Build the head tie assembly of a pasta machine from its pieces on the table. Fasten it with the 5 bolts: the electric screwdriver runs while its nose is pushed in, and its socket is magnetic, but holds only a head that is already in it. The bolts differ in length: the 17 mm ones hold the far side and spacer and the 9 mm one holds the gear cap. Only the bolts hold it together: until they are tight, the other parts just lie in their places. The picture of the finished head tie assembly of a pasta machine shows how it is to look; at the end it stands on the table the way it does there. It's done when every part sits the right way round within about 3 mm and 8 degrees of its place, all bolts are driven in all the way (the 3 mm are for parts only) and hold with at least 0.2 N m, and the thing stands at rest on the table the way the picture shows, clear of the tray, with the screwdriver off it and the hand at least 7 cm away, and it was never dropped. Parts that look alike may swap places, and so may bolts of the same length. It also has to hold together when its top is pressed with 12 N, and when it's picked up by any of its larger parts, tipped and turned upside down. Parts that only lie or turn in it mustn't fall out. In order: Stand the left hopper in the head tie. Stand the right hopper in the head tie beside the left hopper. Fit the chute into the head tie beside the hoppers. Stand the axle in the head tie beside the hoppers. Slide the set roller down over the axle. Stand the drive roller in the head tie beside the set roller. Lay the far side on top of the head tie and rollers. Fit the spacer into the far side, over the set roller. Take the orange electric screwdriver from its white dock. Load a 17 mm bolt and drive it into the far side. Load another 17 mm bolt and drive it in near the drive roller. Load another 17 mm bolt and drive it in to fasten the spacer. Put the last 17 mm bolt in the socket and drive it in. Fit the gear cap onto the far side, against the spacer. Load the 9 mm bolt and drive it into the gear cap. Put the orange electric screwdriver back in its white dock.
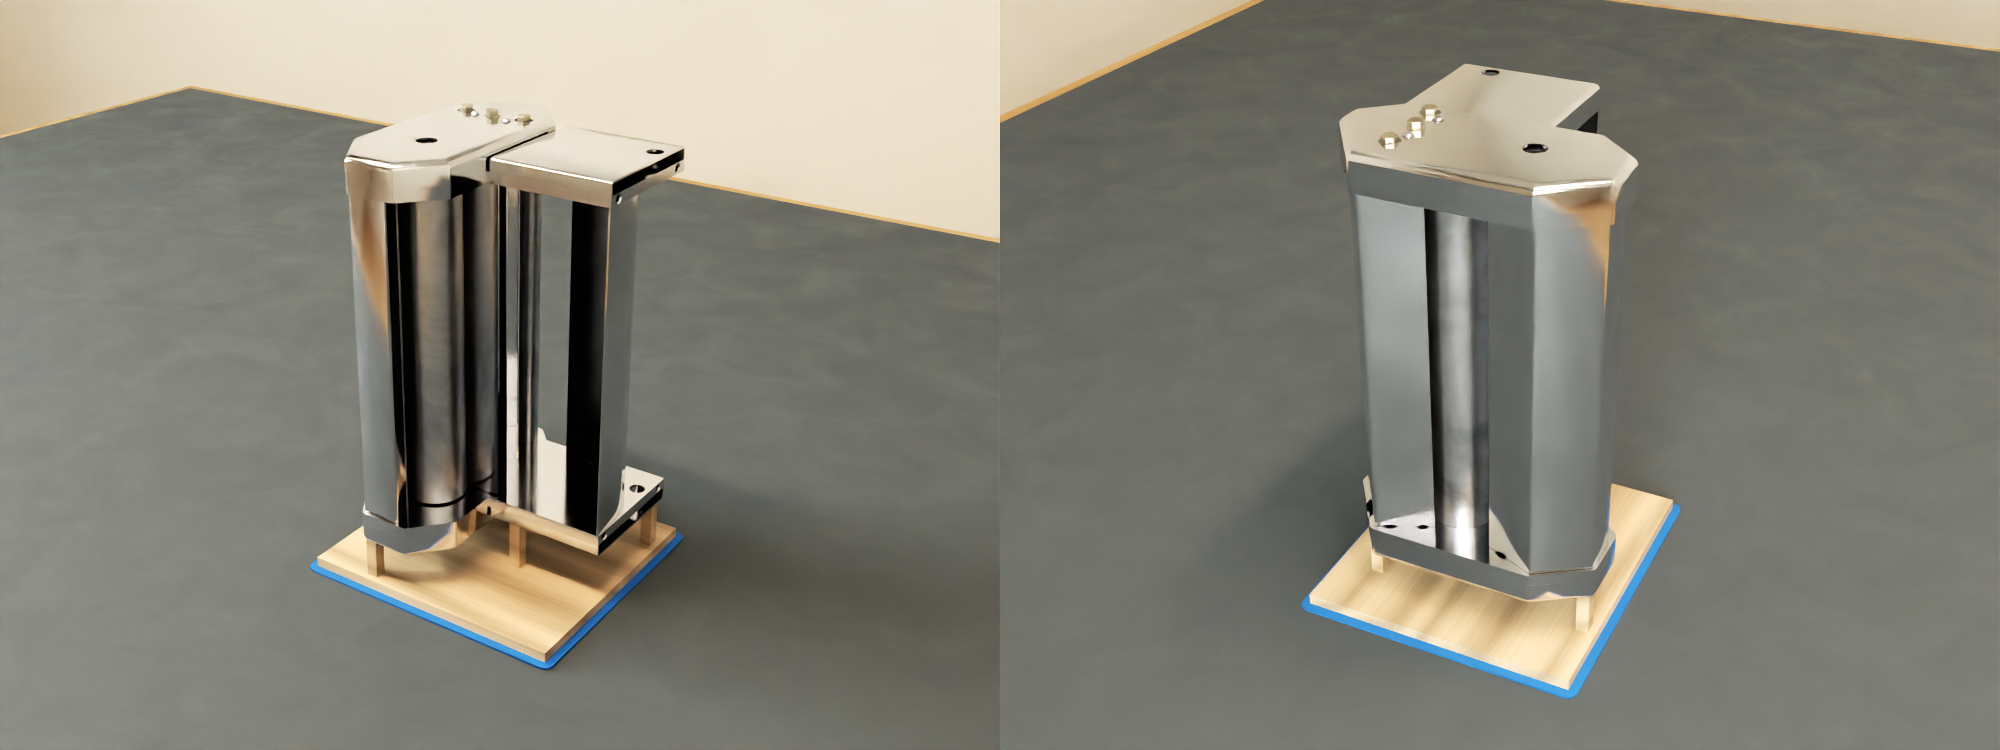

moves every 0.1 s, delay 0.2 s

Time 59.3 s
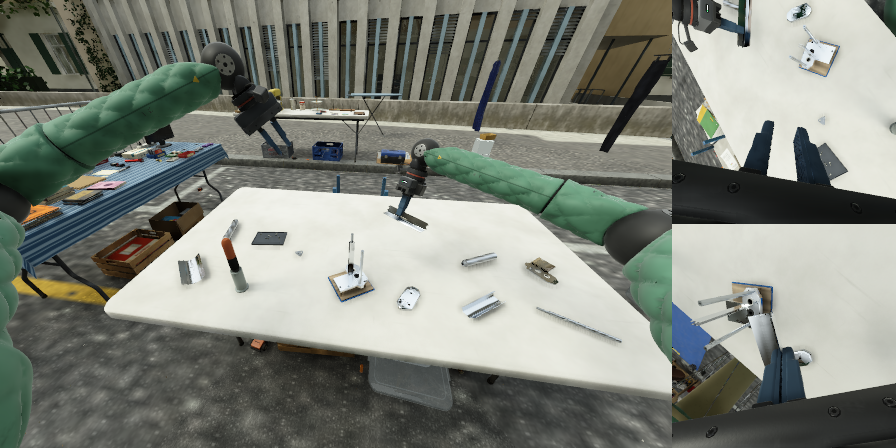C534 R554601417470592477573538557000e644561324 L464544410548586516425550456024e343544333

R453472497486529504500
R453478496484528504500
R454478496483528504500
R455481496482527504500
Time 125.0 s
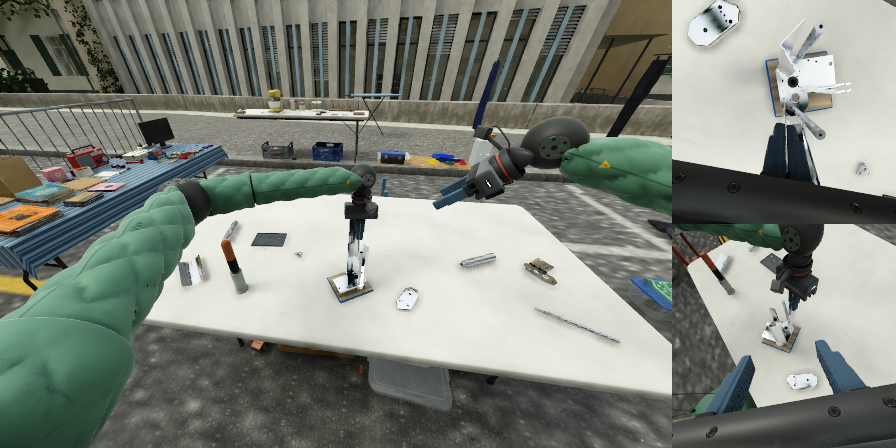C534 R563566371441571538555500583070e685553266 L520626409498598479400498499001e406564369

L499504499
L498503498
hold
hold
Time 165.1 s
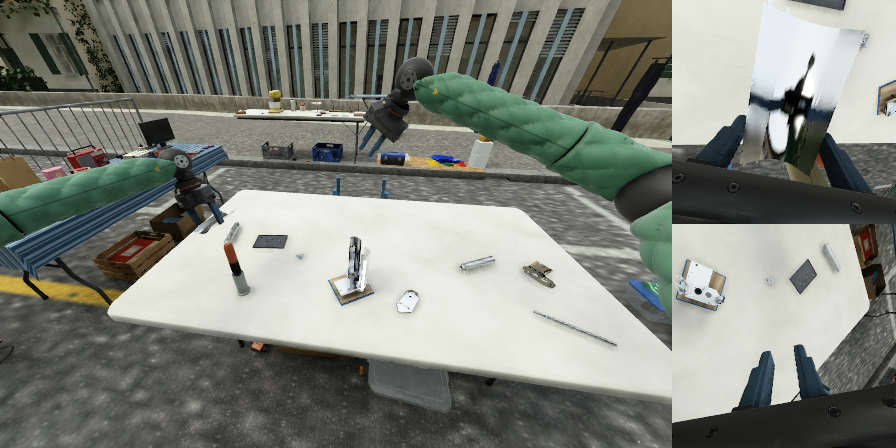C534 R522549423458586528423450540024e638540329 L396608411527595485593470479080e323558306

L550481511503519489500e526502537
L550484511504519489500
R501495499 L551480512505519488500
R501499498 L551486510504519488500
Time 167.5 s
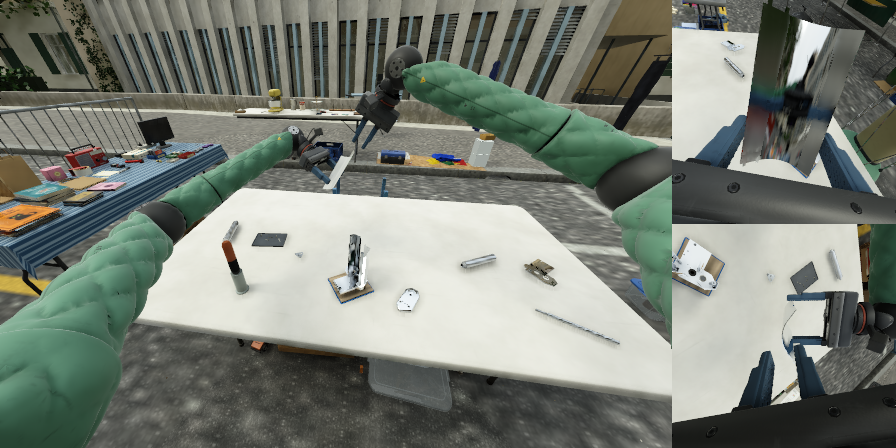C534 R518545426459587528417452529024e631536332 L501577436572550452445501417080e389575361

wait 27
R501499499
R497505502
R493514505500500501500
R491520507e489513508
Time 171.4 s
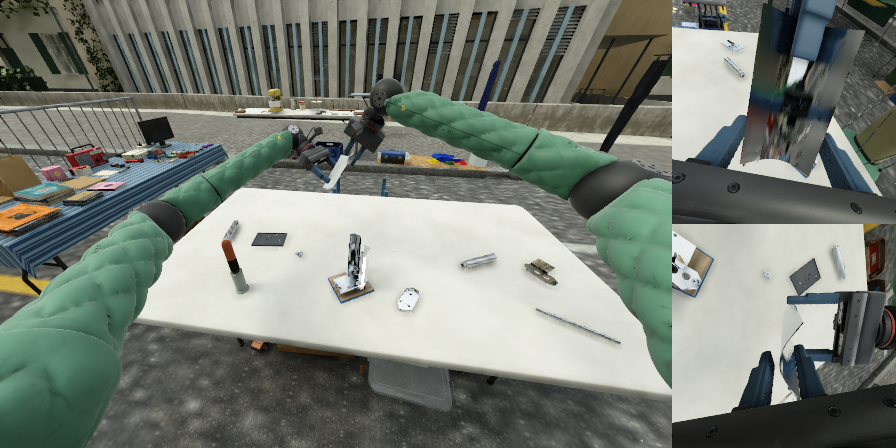C534 R510562433458587528418451529024e626543336 L500577436572550452445501417080e389575361

R498507500
R498504500
R498502500
R499500499
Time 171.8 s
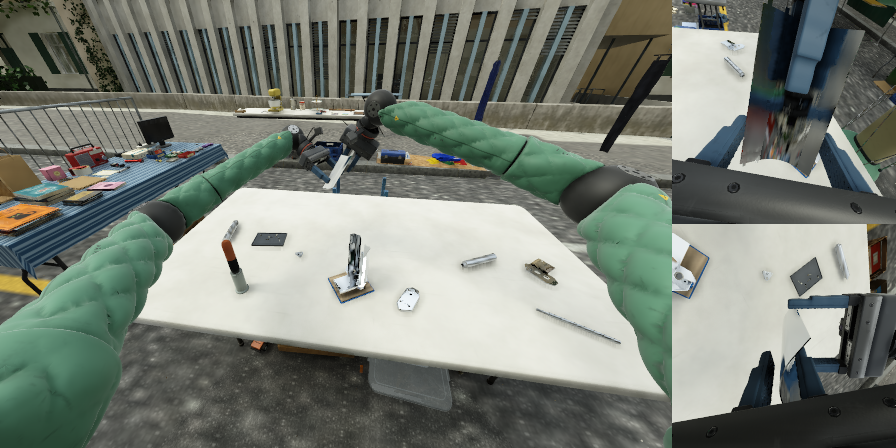C534 R508568434459587528418451529024e624546337 L501577436572550452445501417080e389575361

hold
R501498499500500500476
hold
R501498498
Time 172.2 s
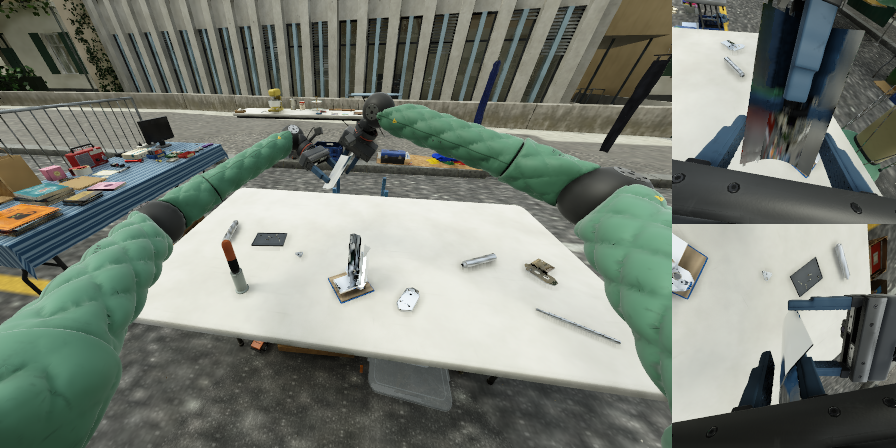C534 R507569434459587528418451529024e623547337 L501577436572550452445501417080e389575361

hold
hold
hold
hold
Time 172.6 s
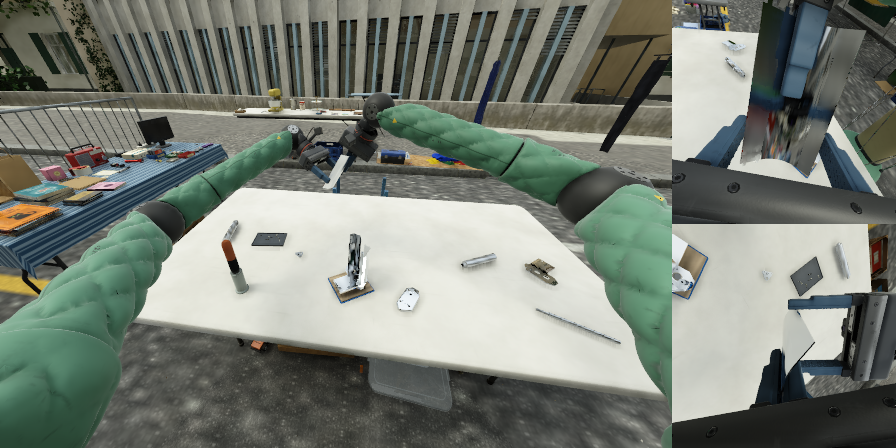C534 R507569434459587528418451530002e623546337 L501577436573550453445501416080e389575361

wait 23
L501499499500501500522
hold
hold
hold
hold
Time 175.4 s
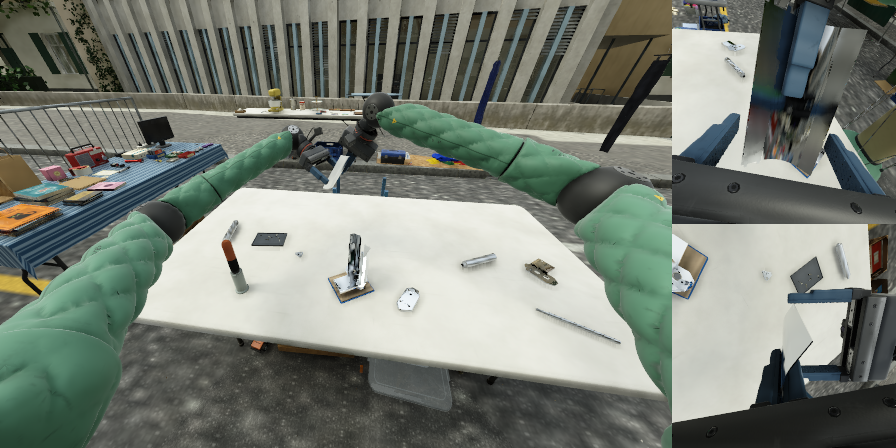C534 R507569434459587528418451529002e623546337 L501577436572550453445501417102e389575361

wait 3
L499497499
L492491503
L484485508
L480482511
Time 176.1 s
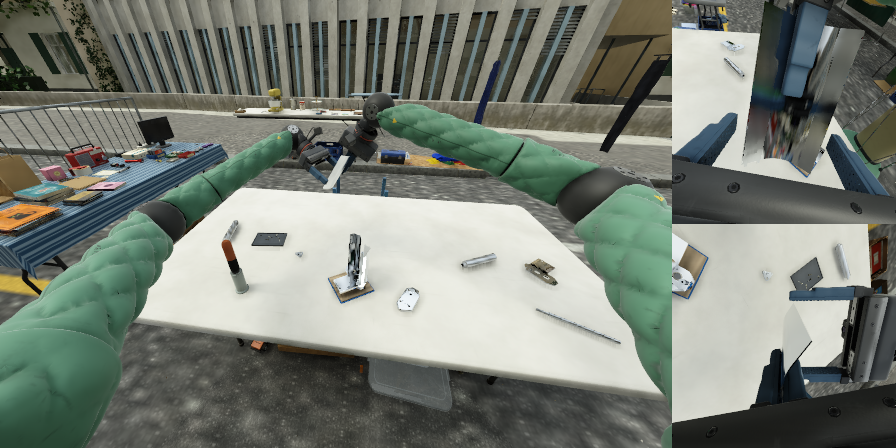C534 R507569434459587528418451529002e623546337 L500576437572550452444501417102e389575361

L480481512
L482483511
R502498497500501501500 L485486508
R503500489496506501500 L491491504
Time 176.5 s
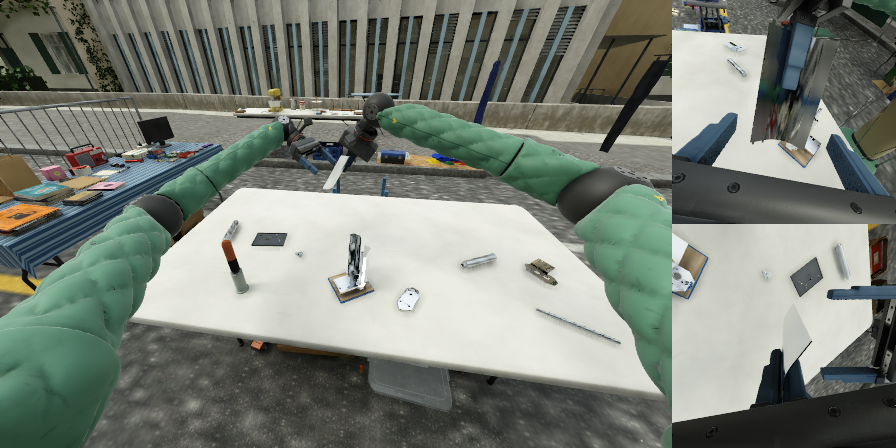C534 R507569434459587528418451529002e623546337 L491569442572550452444501417102e389571362

R505501479492512502500 L498496500
R506503468489519502500
R507505459486524503500
R508507456484526503500
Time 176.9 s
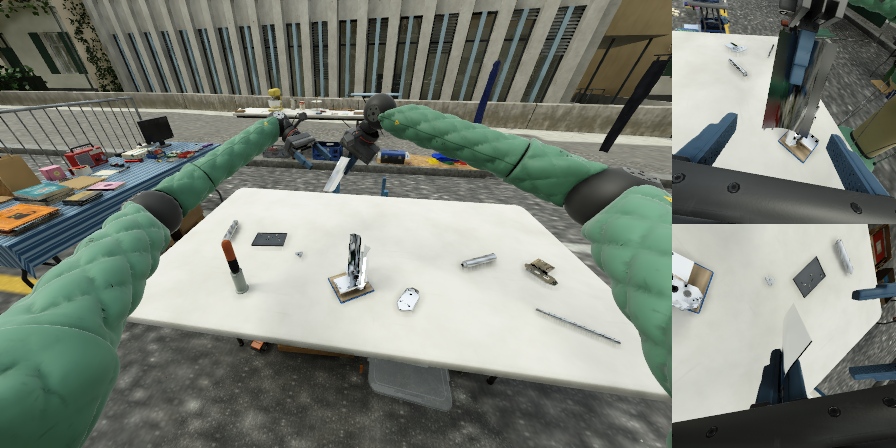C534 R508570428460588526424452544002e626546336 L487567444572550452444501417102e389568362

R510509456483528502500e513499492
R509510456484528502500
R508509456485528502500
R509509455485528501500
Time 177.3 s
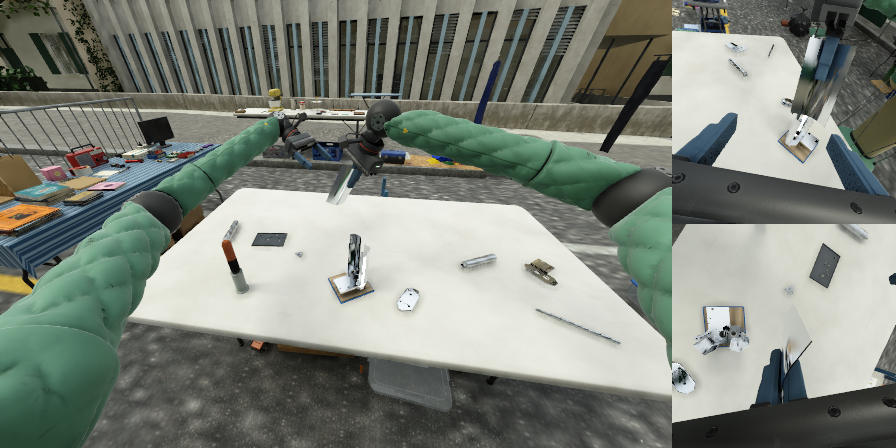C534 R511574409467592521452464580002e634545331 L487567445572550452444501417102e389569362

R510508455486528500500
R510510454487529499500e512497491
R509512455487528499500
R507520464489523500500
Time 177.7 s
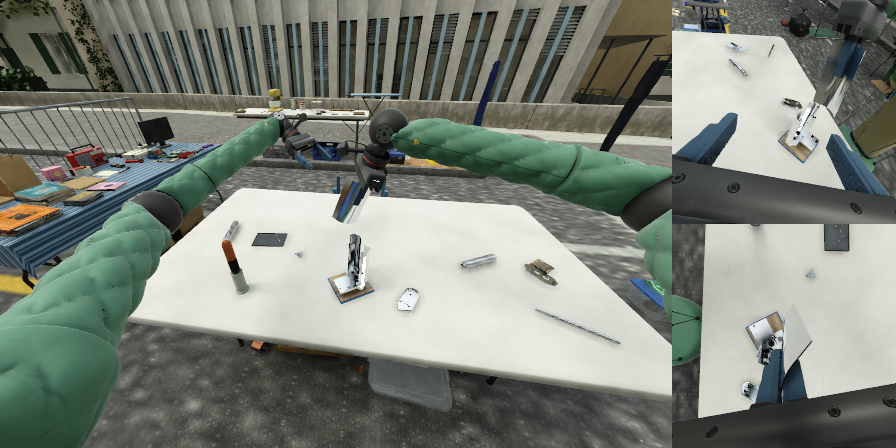C534 R514579390473595514492483598002e640543326 L487567445572550452444501417102e389569362

R504528475493517500500
R500535486496509499500
R498538493
R498539498e497522504
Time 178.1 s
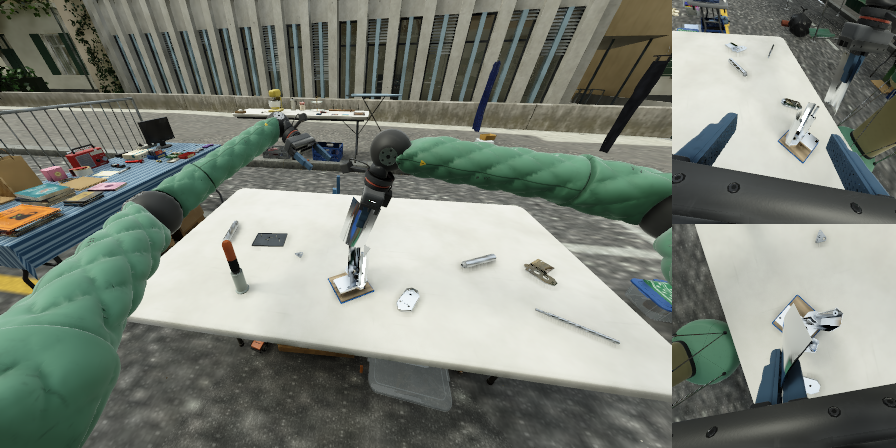C534 R516589376477597509523496597002e645544323 L487567445572550452444501417102e389569363

R498539500
R497539500
R497539500
R498535502 L501497499
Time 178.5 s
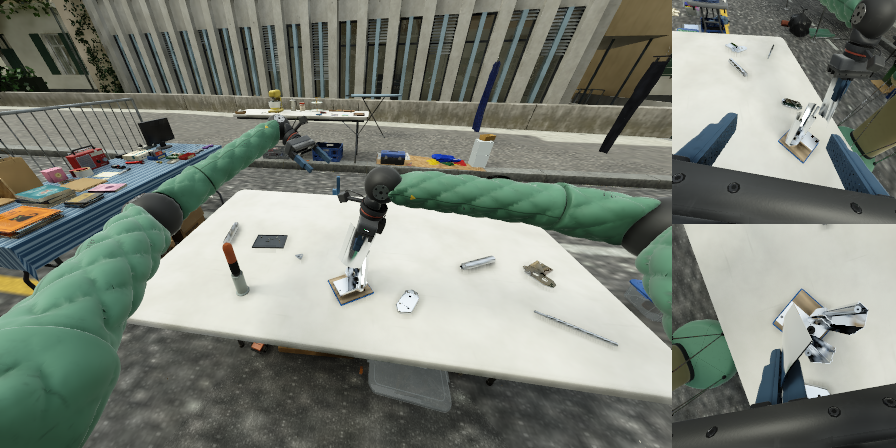C534 R515610376478597508524497597002e644555324 L487570445572550452444501417102e389570362

R499531502e496518503
R499524501
R499515500
R499509499
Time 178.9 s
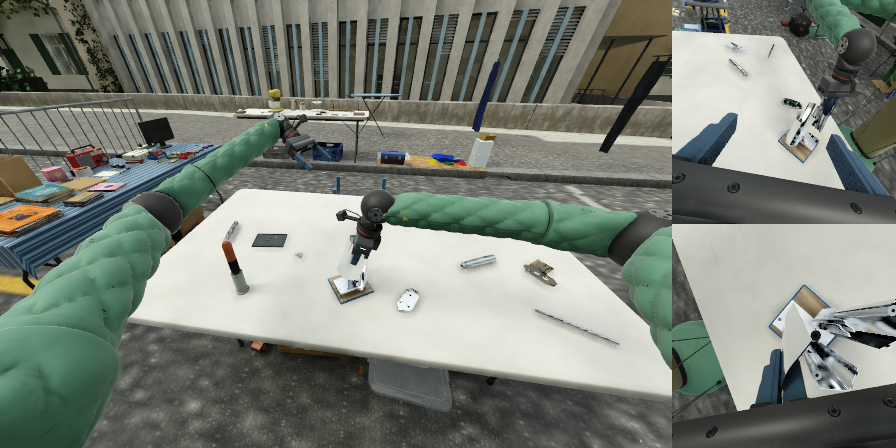C534 R514623377478597508524497597002e643561325 L487567445572550452444501417102e389568363

R499508498
R500505498
R500502499
hold
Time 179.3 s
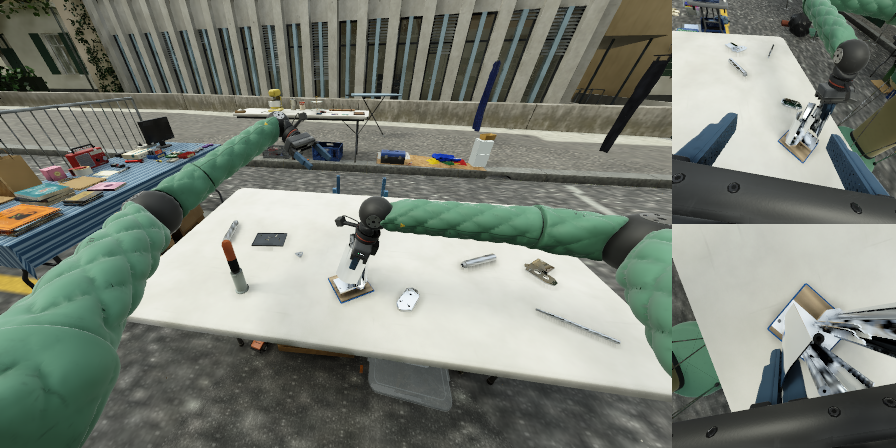C534 R513628377478597509523497597002e642564325 L487567445572550452444501417102e389568363

R501499499
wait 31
R500498499
R498499499
R496500500
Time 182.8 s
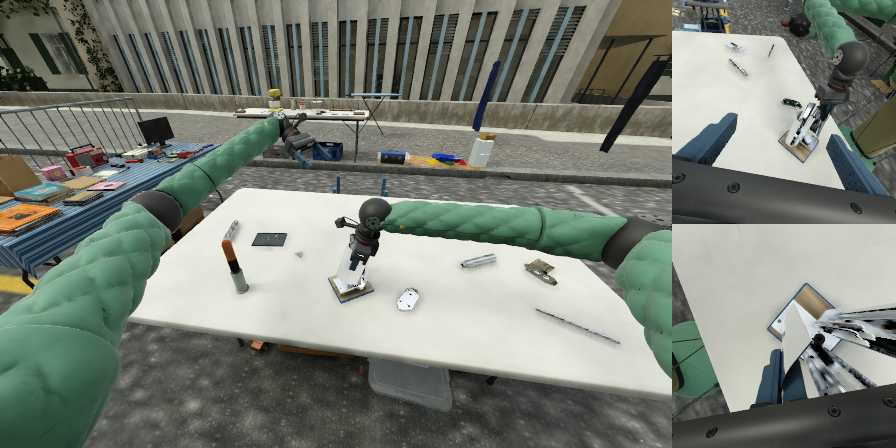C534 R513629377478597509524497597002e642565325 L487567445572550452444501417102e389568363

R496501500
R497502500
R498502499
R499502499
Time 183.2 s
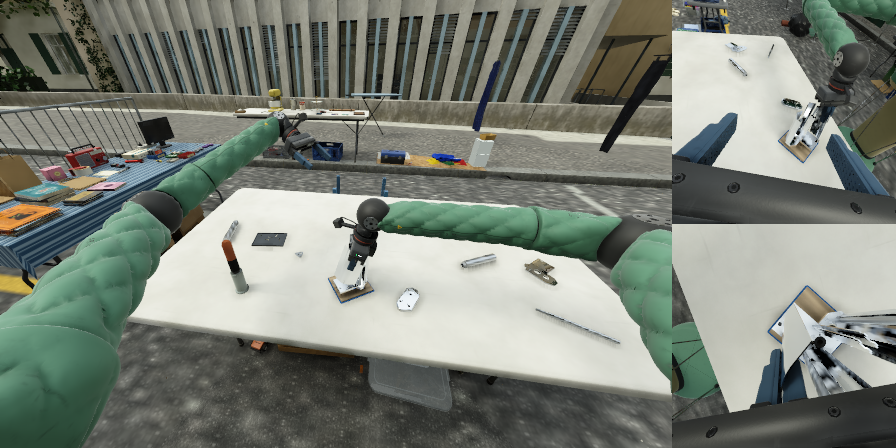C534 R512629378478597508523497597002e641565326 L487567445572550452444501417102e389568363

R500501499
R501501499
hold
R501500499
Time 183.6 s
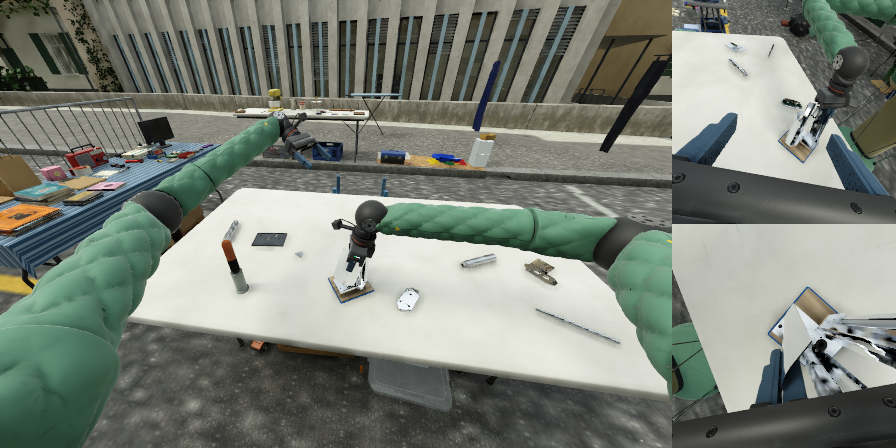C534 R511631378478597509524497597002e640566327 L487567445572550452444501417102e389568363

R500500499
R500501499
R501501498
R501499499 L501498498
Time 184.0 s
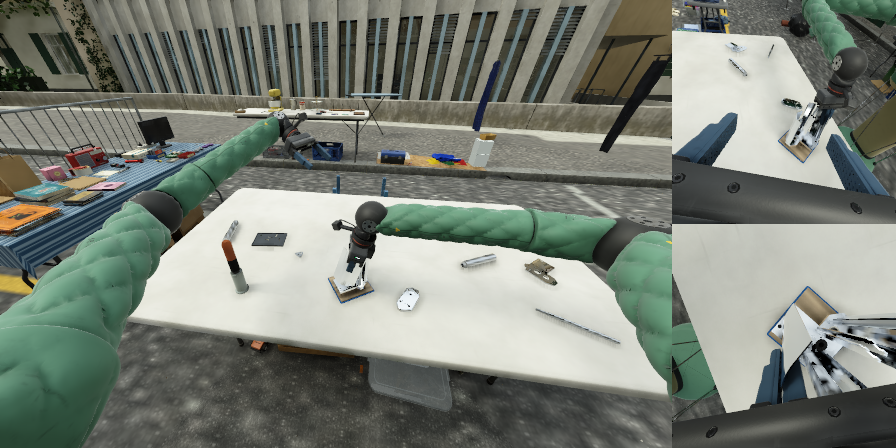C534 R511632378478597509524497597002e640567327 L487567445572550452444501417102e389568363

hold
hold
hold
hold
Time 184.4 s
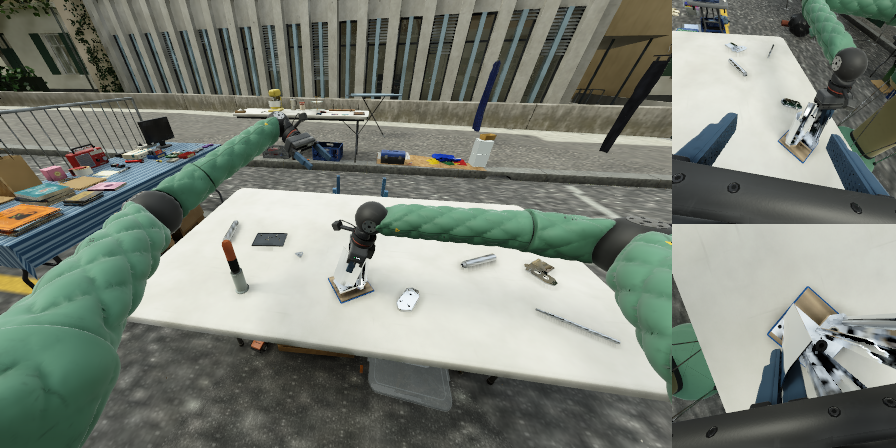C534 R511632378478597509524497597002e640567327 L487567445572550452444501417102e389569363

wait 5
R501500498
R501501498
R502501498
hold
R503502499
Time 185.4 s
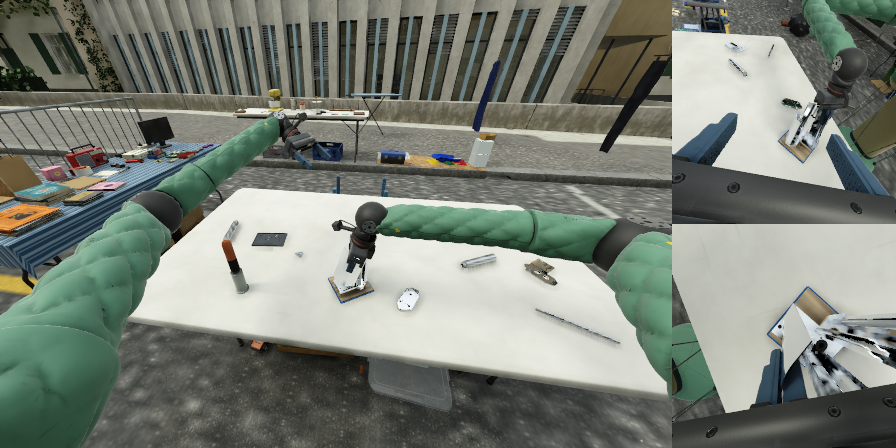C534 R511632378478597509523496597002e640567327 L487567445572550452444501417102e389568363

R503502498
R503502498
R503502498
R503502498
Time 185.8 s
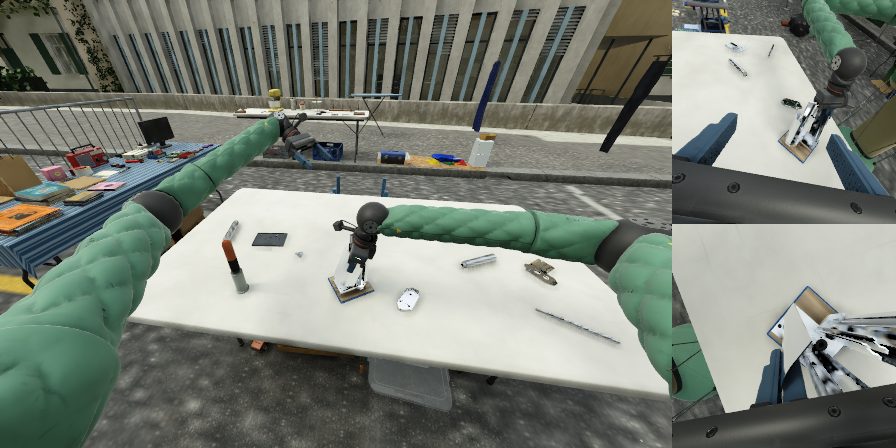C534 R511632378477597509523496597002e641567326 L487567445572550452444501417102e389569363

R503502498
R503502498
R503502497
R503501497
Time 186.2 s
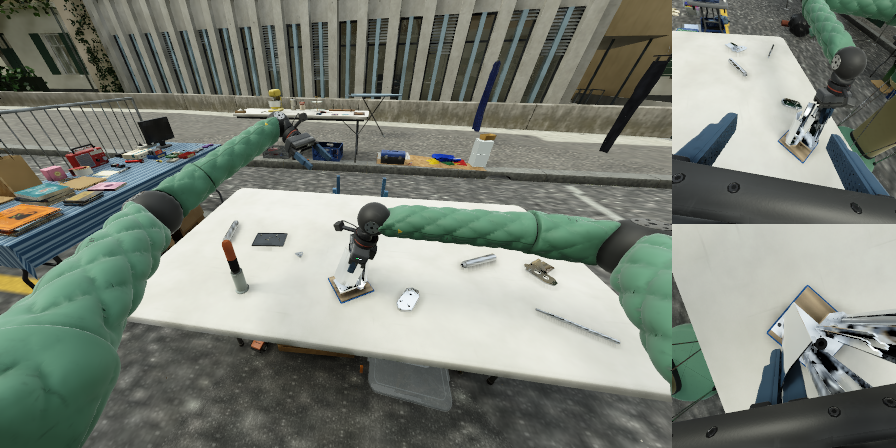C534 R512632378477597509523496597002e642567326 L487567445572550452444501417102e389569363

R503501498
hold
R503501499
R503501500
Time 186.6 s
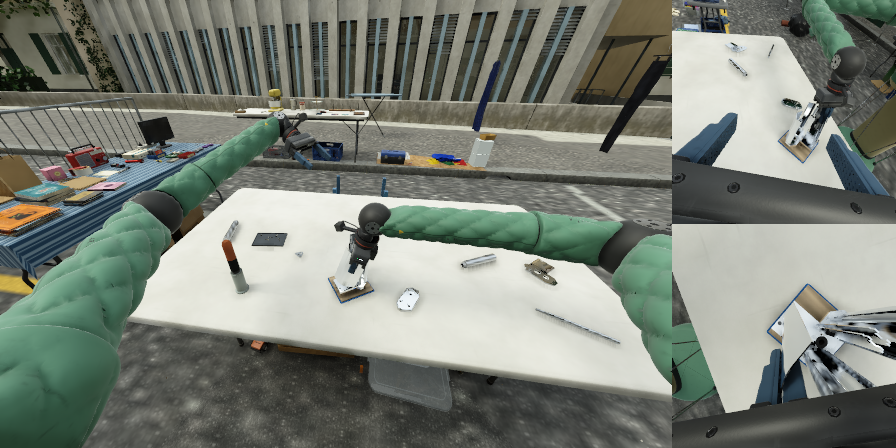C534 R512632377477597509523496597002e642567325 L487567445572550452444501417102e389568363

hold
R503501500
hold
hold
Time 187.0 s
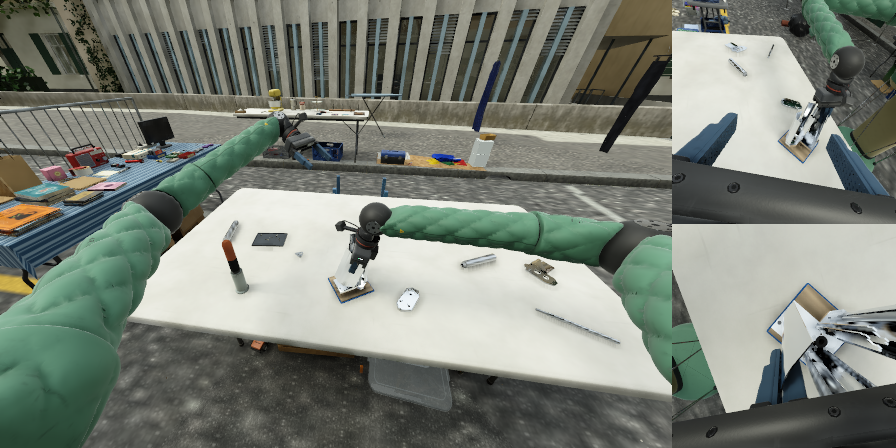C534 R513632378476597509523497597002e642567325 L487567445572550452444501417102e389569363

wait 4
R502501500
R500501500499501497500
R498501501498502495500
R497501501498502494500
R496502500498501494500
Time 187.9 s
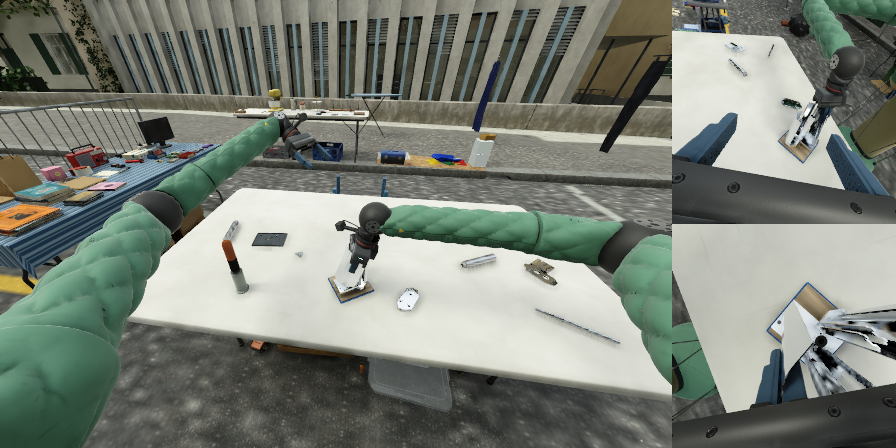C534 R513632378478597508524498597002e641567326 L487567445572550452444501417102e389569363

R496502500498498495500
R496501499498496496500
R497501499499497497500
R497501499500500498500
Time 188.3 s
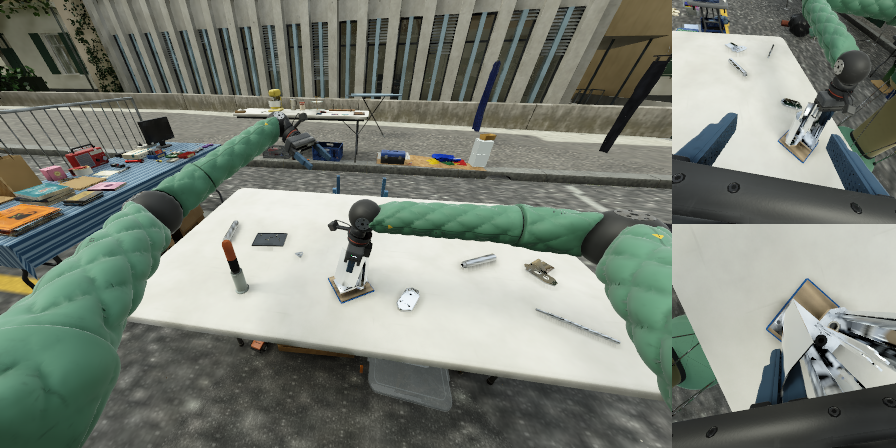C534 R511632378487599505524499597002e636564330 L487567445572550452444501417102e390569363

R498501499500503499500
R499501500499506500500
R499502500499505500500
R499502500499503500500
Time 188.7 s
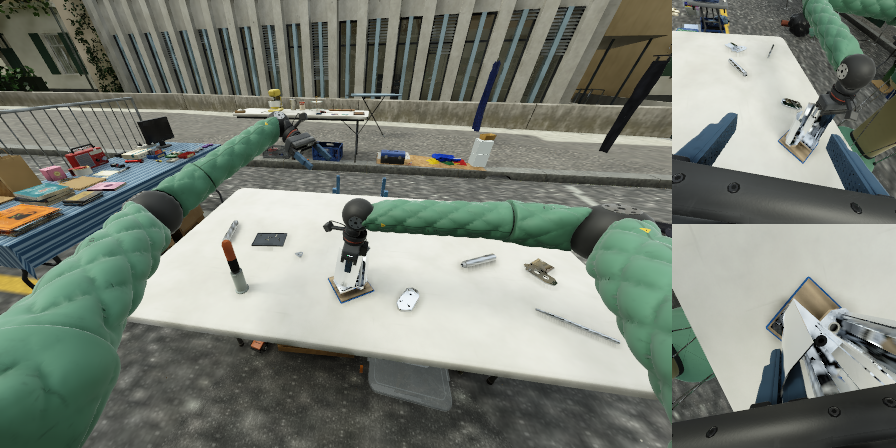C534 R510633379491600504524498597002e632563333 L487567445572550452444501417102e389568363

R498502500499500498500
R497503499498497497500
R495504499498496496500
R495504500498497496500
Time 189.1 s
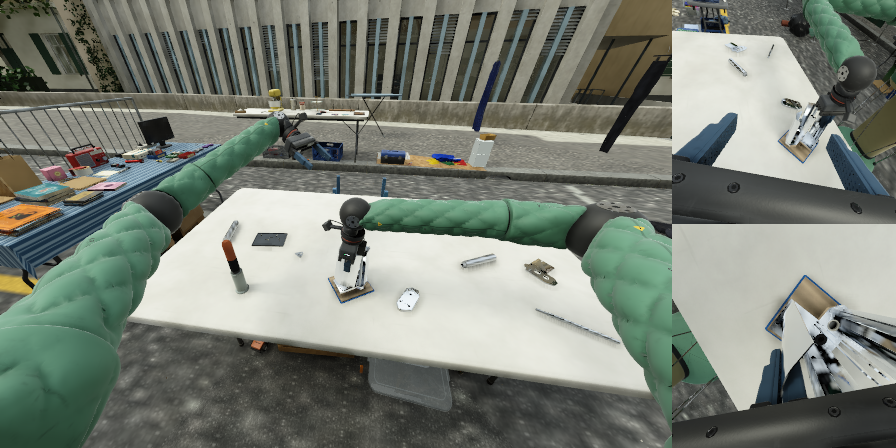C534 R509633379494600503528499596002e630562334 L487567445572550452444501417102e389568363

R497504500498499497500
hold
R500503499500501501500
hold
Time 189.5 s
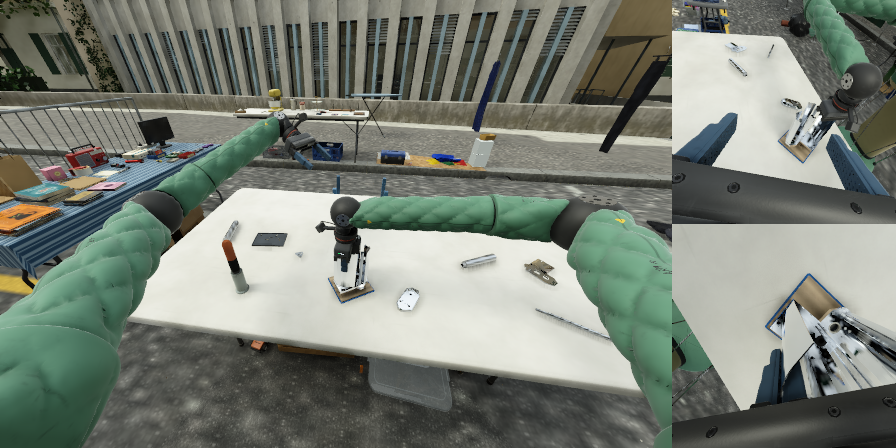C534 R507633380502600499525500597002e624561338 L487567445572550452444501417102e390569363

hold
hold
hold
hold
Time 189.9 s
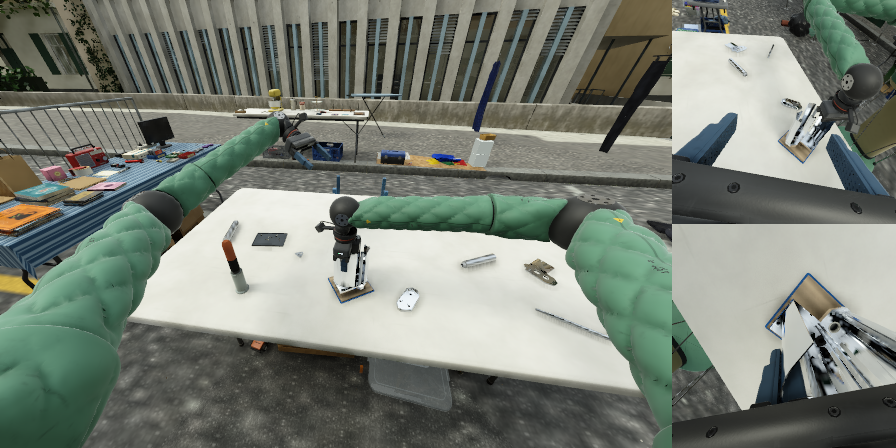C534 R507633380502600499525500597002e624561338 L487567445572550452444501417102e390568363

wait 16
R500502498500500502500
R502498498501500504500
R504493497502500508500
R508490495504500512500
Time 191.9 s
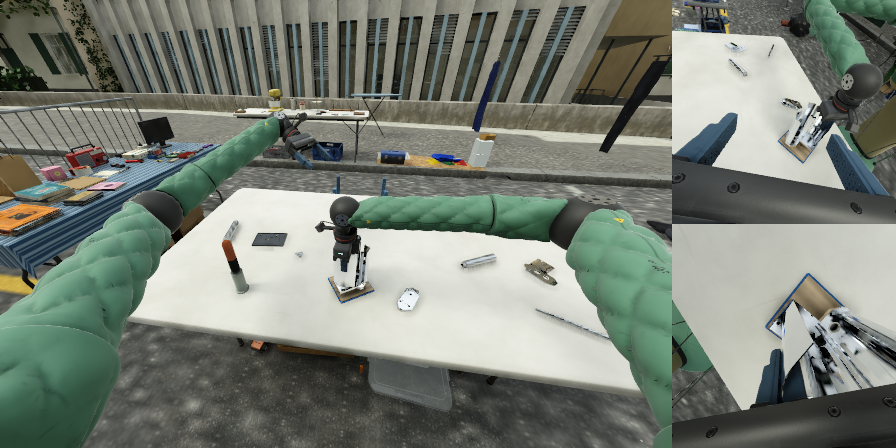C534 R507633380501600500525500597002e624561338 L487567445572550452444501417102e390568363

R510489494506500514500
R510492494505500513500
R508494496504500510500
R503496498502500506500
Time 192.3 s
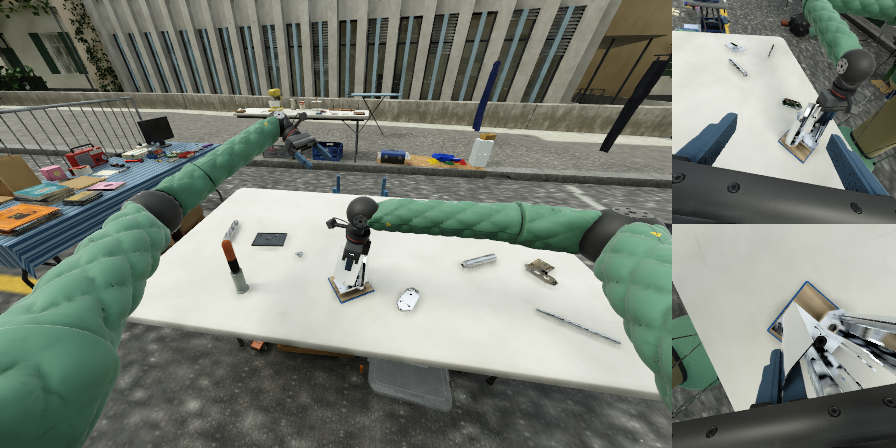C534 R510630378484598506526498597002e635564330 L487567444572550452444501417102e389568362

hold
hold
R501499499
hold
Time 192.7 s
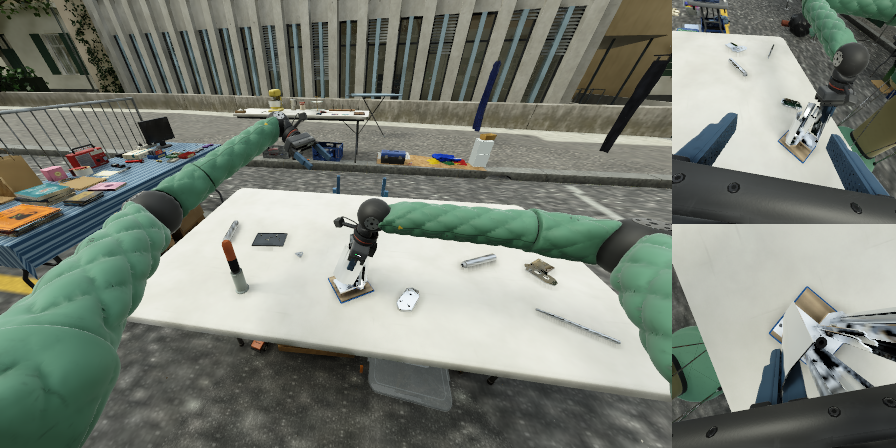C534 R511629377476597509526498597002e641567326 L487567445572550452444501417102e389568363

hold
hold
hold
hold
hold
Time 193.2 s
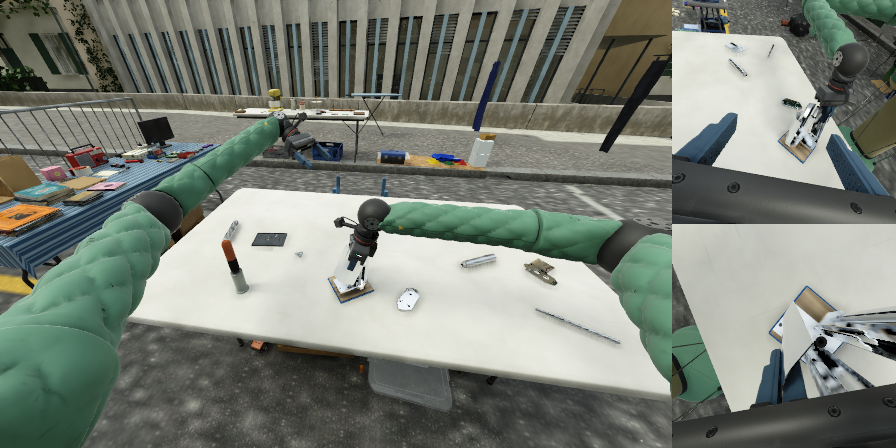C534 R512629377476597509526498597002e641567325 L487567445572550452444501417102e389568363

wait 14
R502499500e498500501
R504500500
R503501500
R500503500
R498502501
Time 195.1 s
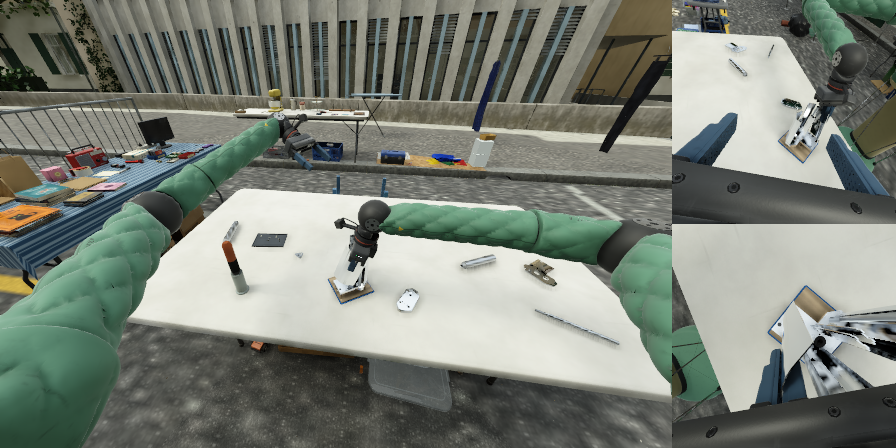C534 R512631378477597509526498597002e642567325 L487568445572550452444501417102e389569362

R498501500
R499500498
R501500498
R502501498
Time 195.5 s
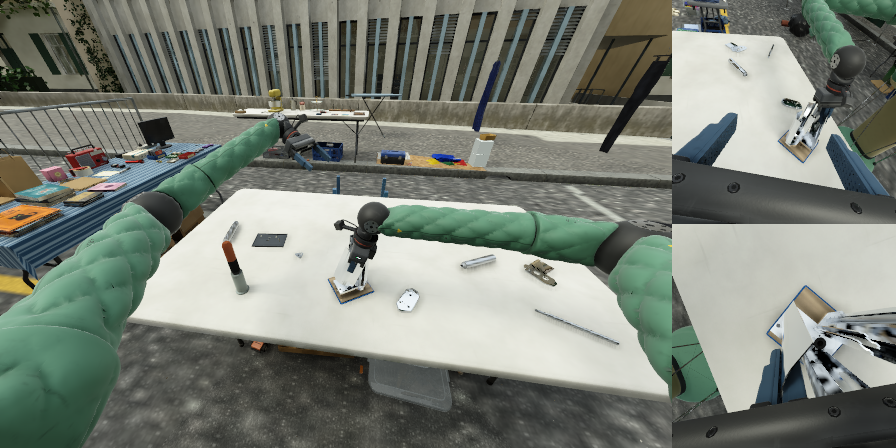C534 R512632378477597508526498597002e641568326 L487568445572550452444501417102e389569362

R501501499
R501499499 L501498498
hold
hold
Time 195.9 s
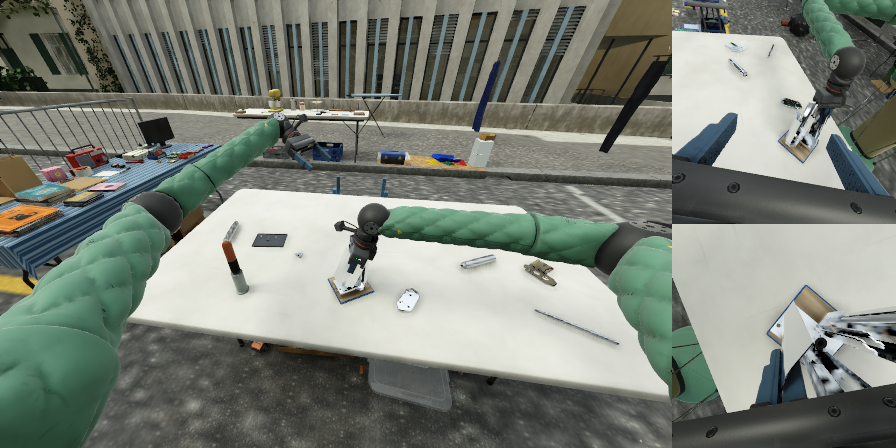C534 R512633378477597509526498597002e641569326 L487568445572550452444501417102e389569363

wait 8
R501501499
hold
R502502499
hold
R503502499
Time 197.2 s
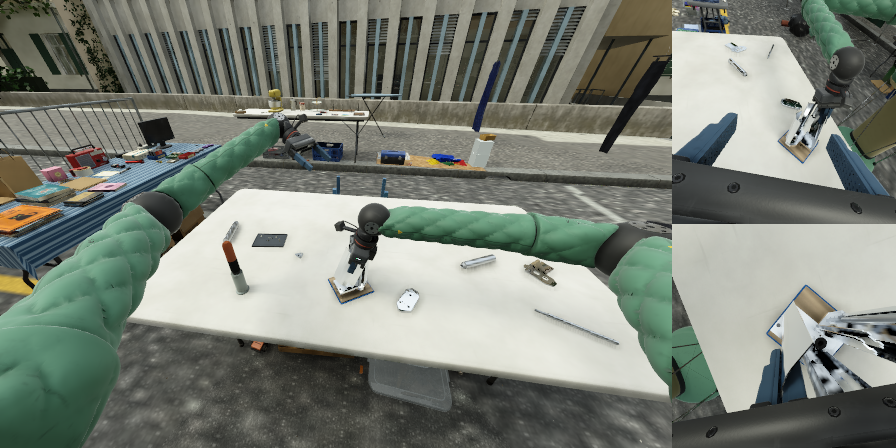C534 R512633378476597509526498597002e641569326 L487568445572550452444501417102e389569363

R503502498
R504502498
R504502498
hold
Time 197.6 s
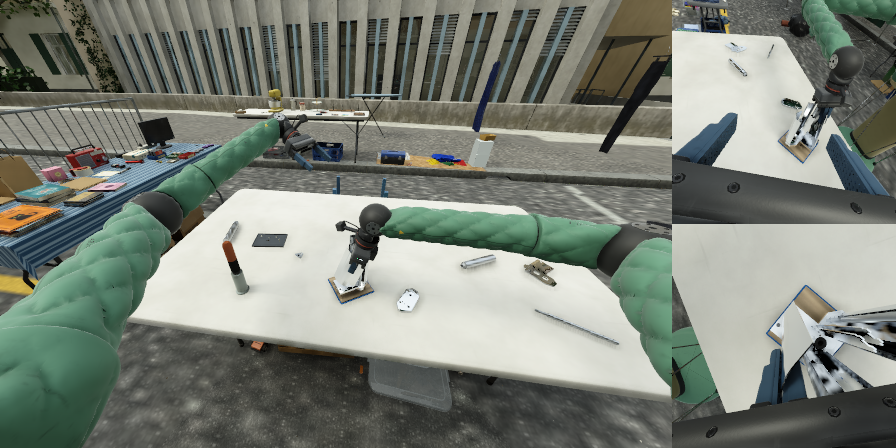C534 R512633378475596509526497597002e642569325 L487568445572550452444501417102e389569363

R503502498
hold
R503502498
R503502497
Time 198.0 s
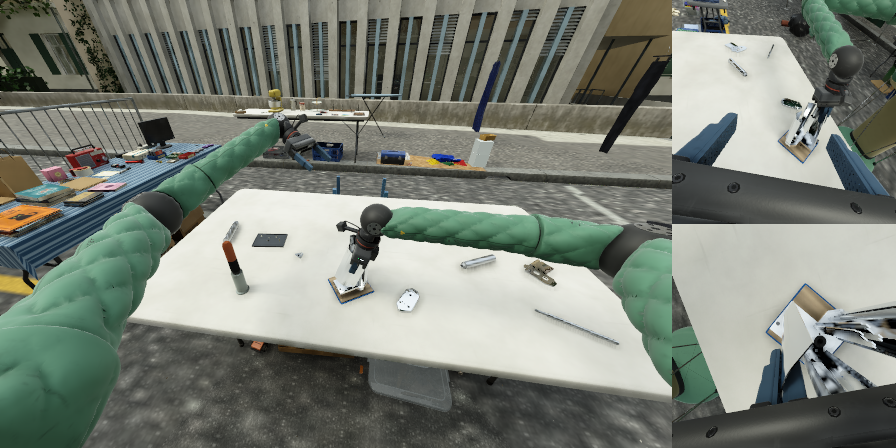C534 R513633378475597509526497597002e643569324 L487568445572550452444501417102e389569363

R504501498
hold
hold
R502502499
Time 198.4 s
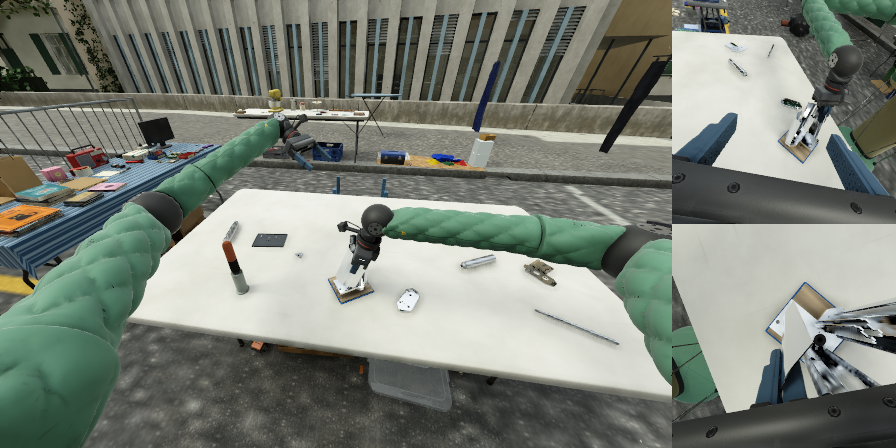C534 R514633378475596509526497597002e643569324 L487568445572550452444501417102e389569363

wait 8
R501500499
R501497498
R500496498
R498496499
